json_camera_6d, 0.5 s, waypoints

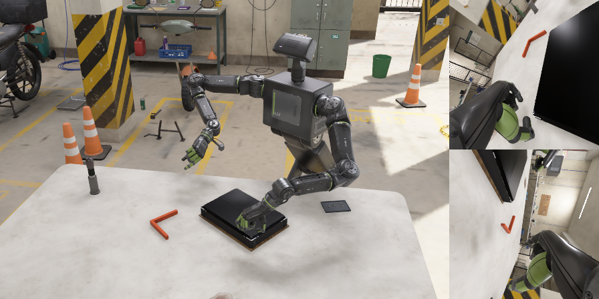R -180 61 2005, -81 58 6, 21 39 -90, 58, tips 17 -2 125, 15 99 126, 6 43 74, -10 40 66, -21 39 59. L 99 319 1668, -7 96 28, 100 8 -2, 21, tips 17 -22 106, 17 -72 107, 6 -44 74, -10 -40 66, -21 -39 59. Base. Camera 1147, -1 -88 -47
{"right": {"position": [-0.180, 0.061, 2.005], "rotation": [0.546, 0.715, 0.437, 0.213, 0.386, -0.898], "gripper": 0.058, "thumb": [0.017, -0.002, 0.125], "index": [0.015, 0.099, 0.126], "middle": [0.006, 0.043, 0.074], "ring": [-0.010, 0.040, 0.066], "little": [-0.021, 0.039, 0.059]}, "left": {"position": [0.099, 0.319, 1.668], "rotation": [0.044, -0.275, 0.960, 0.997, 0.078, -0.024], "gripper": 0.021, "thumb": [0.017, -0.022, 0.106], "index": [0.017, -0.072, 0.107], "middle": [0.006, -0.044, 0.074], "ring": [-0.010, -0.040, 0.066], "little": [-0.021, -0.039, 0.059]}, "base": [0.000, 0.000, 0.000]}

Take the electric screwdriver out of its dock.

{"right": {"position": [-0.230, 0.062, 2.021], "rotation": [0.019, 0.880, 0.474, 0.363, 0.436, -0.823], "gripper": 0.072, "thumb": [0.015, -0.012, 0.123], "index": [0.016, 0.106, 0.124], "middle": [0.006, 0.043, 0.074], "ring": [-0.010, 0.041, 0.066], "little": [-0.021, 0.039, 0.059]}, "left": {"position": [0.098, 0.313, 1.665], "rotation": [0.045, -0.276, 0.960, 0.997, 0.079, -0.024], "gripper": 0.021, "thumb": [0.017, -0.021, 0.107], "index": [0.017, -0.072, 0.108], "middle": [0.006, -0.044, 0.074], "ring": [-0.010, -0.040, 0.066], "little": [-0.021, -0.039, 0.059]}, "base": [0.000, 0.000, 0.000]}
